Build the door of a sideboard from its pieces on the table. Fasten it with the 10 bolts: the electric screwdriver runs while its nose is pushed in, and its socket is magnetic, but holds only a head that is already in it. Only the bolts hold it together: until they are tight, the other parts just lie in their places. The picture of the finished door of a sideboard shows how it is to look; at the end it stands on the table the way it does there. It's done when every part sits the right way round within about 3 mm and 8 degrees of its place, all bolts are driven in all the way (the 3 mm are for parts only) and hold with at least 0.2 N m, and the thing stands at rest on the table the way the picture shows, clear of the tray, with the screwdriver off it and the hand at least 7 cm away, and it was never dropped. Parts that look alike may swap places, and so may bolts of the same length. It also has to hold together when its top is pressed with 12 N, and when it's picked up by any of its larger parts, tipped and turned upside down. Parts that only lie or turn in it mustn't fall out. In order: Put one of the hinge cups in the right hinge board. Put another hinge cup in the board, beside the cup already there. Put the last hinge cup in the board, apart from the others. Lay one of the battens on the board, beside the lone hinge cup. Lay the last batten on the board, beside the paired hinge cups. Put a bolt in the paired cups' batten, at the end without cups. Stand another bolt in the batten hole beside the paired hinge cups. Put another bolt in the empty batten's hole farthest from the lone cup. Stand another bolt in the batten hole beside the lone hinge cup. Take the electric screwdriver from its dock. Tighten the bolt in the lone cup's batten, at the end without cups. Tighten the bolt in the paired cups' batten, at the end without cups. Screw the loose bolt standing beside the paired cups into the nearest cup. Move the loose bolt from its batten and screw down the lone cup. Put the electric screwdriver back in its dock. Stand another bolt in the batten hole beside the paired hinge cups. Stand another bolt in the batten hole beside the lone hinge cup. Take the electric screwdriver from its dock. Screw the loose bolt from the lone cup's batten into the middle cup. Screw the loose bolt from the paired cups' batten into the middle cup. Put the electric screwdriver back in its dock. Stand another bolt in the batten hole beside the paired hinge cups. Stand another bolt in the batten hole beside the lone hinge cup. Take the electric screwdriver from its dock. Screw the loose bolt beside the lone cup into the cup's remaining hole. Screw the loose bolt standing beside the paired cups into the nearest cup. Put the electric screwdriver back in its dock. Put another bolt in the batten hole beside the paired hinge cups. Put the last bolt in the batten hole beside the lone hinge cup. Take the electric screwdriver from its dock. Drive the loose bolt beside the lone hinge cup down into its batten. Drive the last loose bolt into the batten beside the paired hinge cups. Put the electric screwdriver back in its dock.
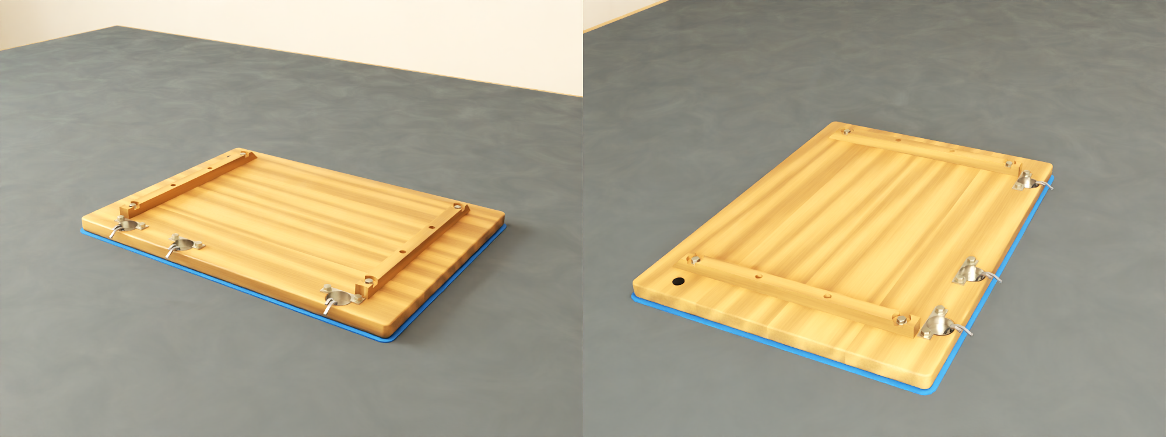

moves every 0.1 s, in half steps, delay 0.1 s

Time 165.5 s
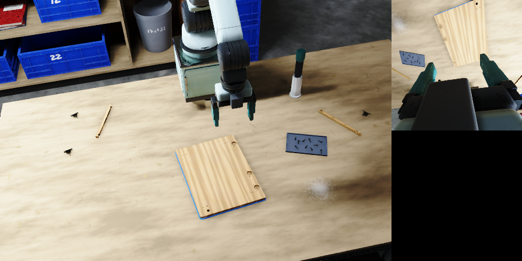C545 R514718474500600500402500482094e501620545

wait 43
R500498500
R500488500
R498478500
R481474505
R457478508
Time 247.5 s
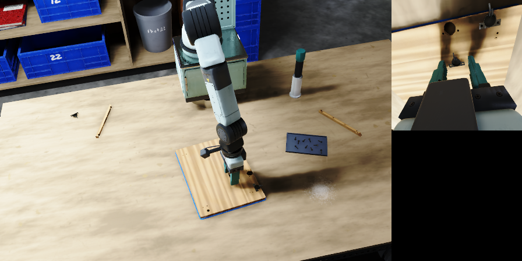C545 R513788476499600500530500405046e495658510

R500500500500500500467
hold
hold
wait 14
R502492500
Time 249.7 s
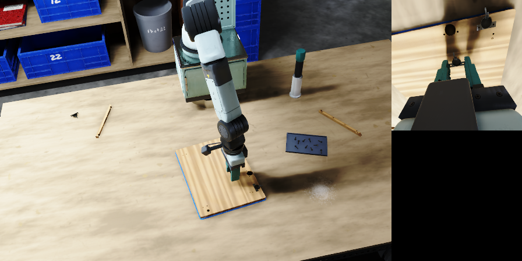C545 R515783477499600499530499405033e496654512

R551464517499500506500
R556472518499500506500
R549484515499502504500
R540494513499502502500
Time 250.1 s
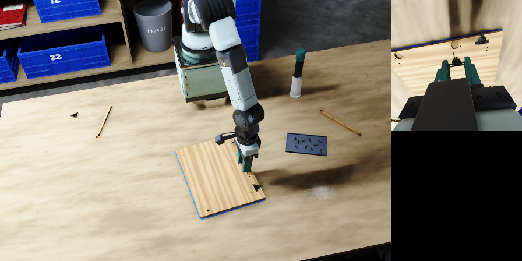C545 R525778480495600499530500405033e504649516

R533500509499500502500
R522506505
R511508504
R504506501
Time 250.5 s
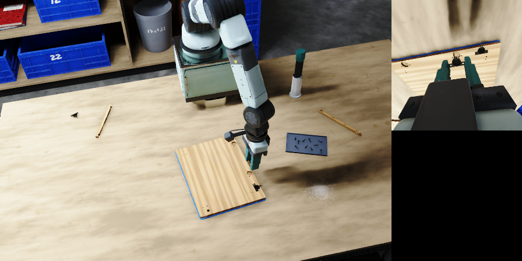C545 R531778481494600498529500404033e510649517

hold
hold
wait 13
R498506499499500502500
R493512497499500504500
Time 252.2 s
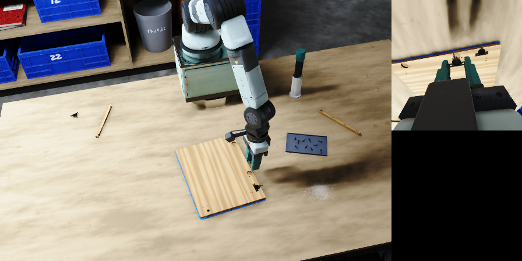C545 R531778481494600498529500404033e511650517

R489524498498500509500
R487532497496500511500
R487532497496500511500
R486528495496500509500
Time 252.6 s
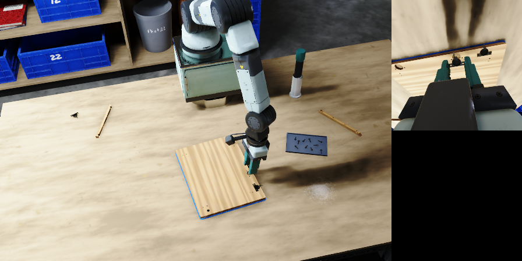C545 R529784481488599496529500404033e516653517

R491520496497500507500
R496510499499500504500
R498504500499500502500
hold
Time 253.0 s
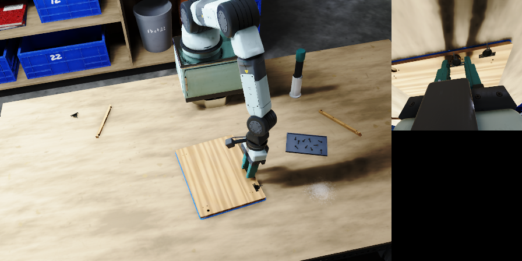C545 R527787480483598495529500404033e520657516

R500500500
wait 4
R500502500
R502504501
R502504501
R502504500
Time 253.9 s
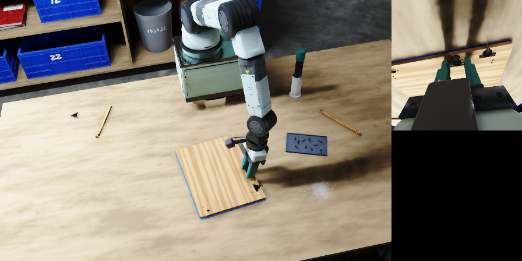C545 R527788480483598494529499404033e521657516

R502504500
R502504501
R504502501
R504502501
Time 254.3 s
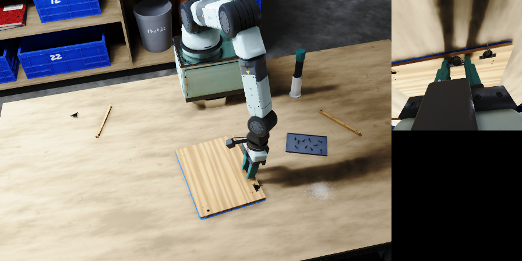C545 R527788480483598494529499404033e522657516

hold
R502502500
hold
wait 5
Re488502494
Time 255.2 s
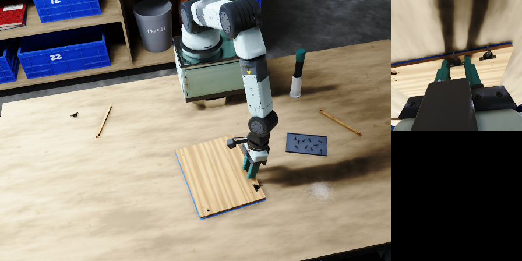C545 R528788481483598494529500404033e522658516

hold
hold
R500502502
R500502502501500496500
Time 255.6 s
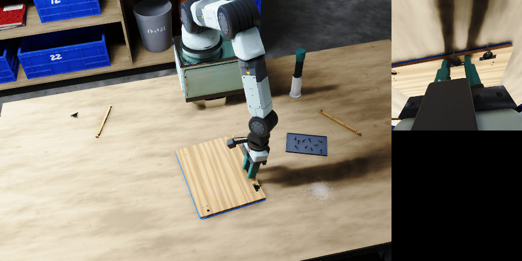C545 R528788481483598494529500404033e521658516

R500502502504500491500
R500502502505500486500
R500502500507500484500
R498502500506500482500
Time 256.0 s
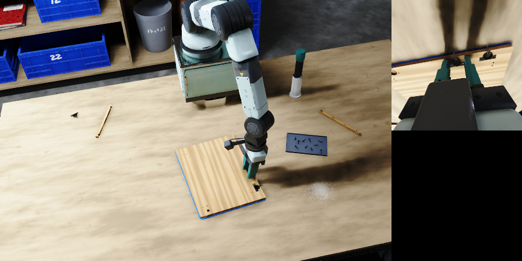C545 R528789481490599496529499404033e516657514

R498502500508500480500
R498504500506500480500
R498504500506500480500
R498504500505500485500
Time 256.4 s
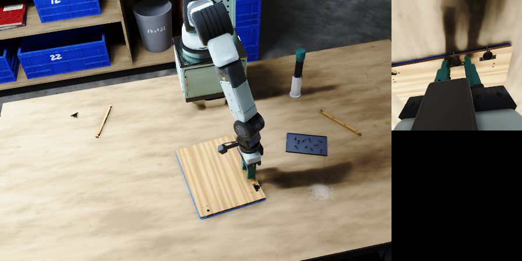C545 R528788481504600501530500404033e502658511

R498504500504500491500
R498502500500500500500
R498502500498500509500
R498502500497500513500
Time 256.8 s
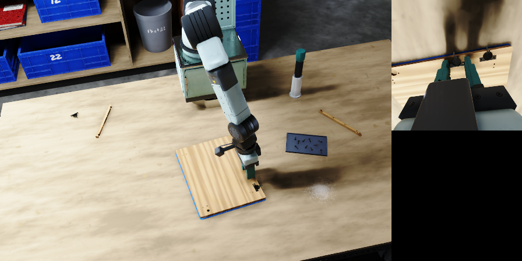C545 R528789481509600502530499404033e494660509

R498502500497502513500
hold
R498502500499500504500
hold
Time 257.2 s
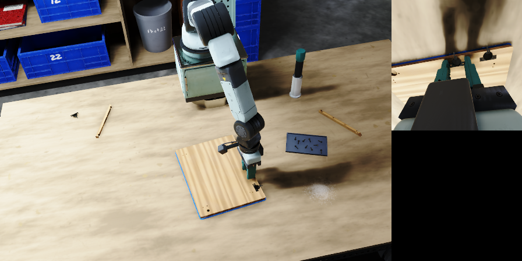C545 R528789481502600500529500404033e502658511

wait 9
R500502500
R500502500501500496500
R500502500505500486500
R500502500506500480500
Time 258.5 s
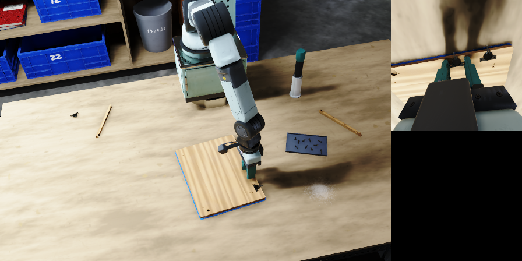C545 R528789481502600501529500404033e502658511

R500502500506500480500
R500500500506500482500
R500502500503500487500
R500502502500500498500
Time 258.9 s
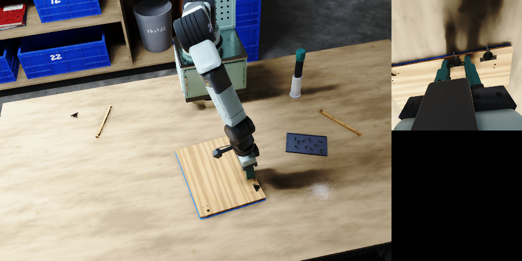C545 R528789481516599505529500404033e488662508

R500504502496500509500
R502502501496500517500
R500502502495500522500
R500502500496500517500
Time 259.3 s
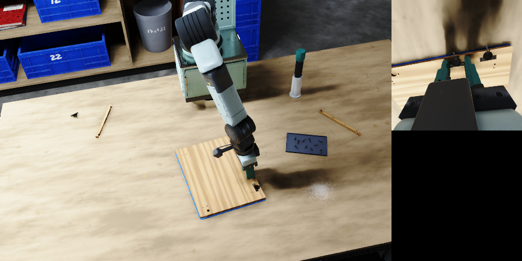C545 R528789481512599503529500404033e492660509

hold
R500504500
R500502500
hold
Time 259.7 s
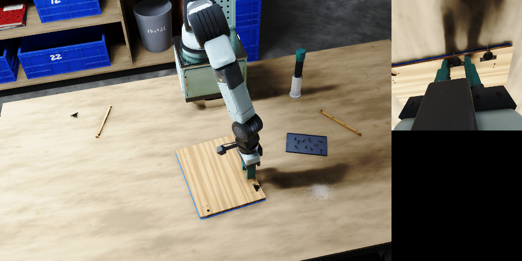C545 R528789481504600501529500404033e500659510

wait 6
R500498500
hold
R500496502
R500496502500500500515
R500496502500500500506
hold
hold
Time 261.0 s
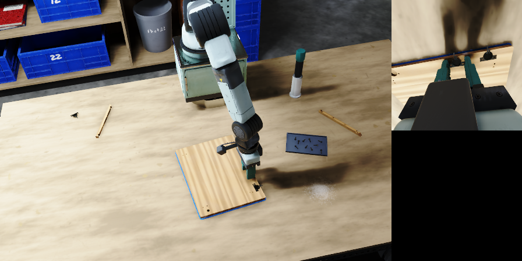C545 R528789481504600501529500404036e500659510

hold
hold
R500498498
R500498498499500502500
R499496496497500507500
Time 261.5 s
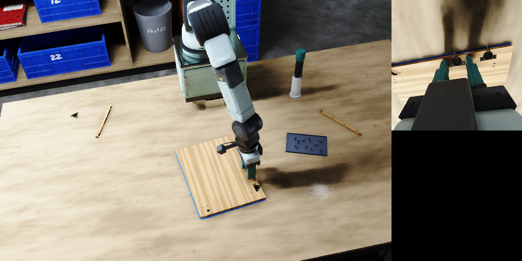C545 R528788481504600501529500404039e500658510

R500496498
R500496498499500504500
R500498500
hold
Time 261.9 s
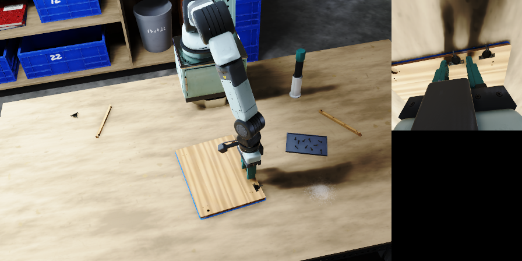C545 R528787480501600500529500404039e503657511

hold
R500500500500500502480
hold
hold
hold
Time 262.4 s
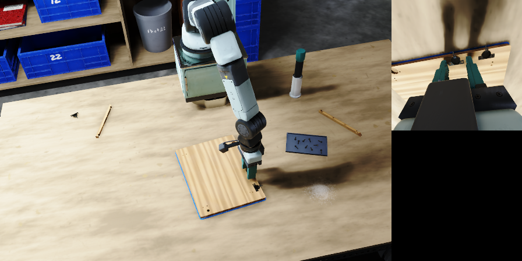C545 R528787480500600500529500404035e504657511

hold
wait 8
R500502500
R500506500
R500508500
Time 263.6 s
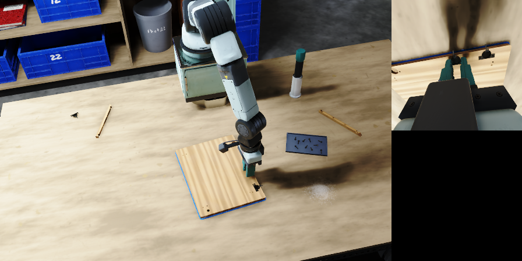C545 R528787480500600500529500404019e504657511

R500508500
hold
R500504502
hold
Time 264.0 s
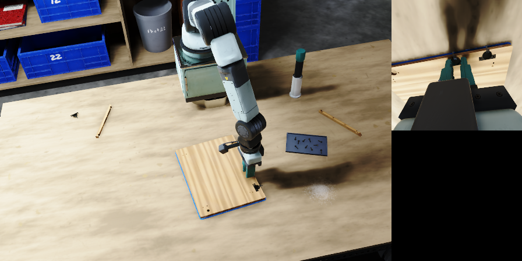C545 R528789480500600500529500404019e504658511

R500502502
hold
hold
hold
R500500502
hold
R500502500
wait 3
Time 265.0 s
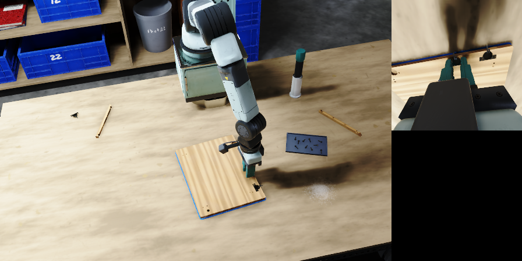C545 R528789480500600500529500404019e504658511

hold
Re491502498
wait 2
R500504500
R500508500
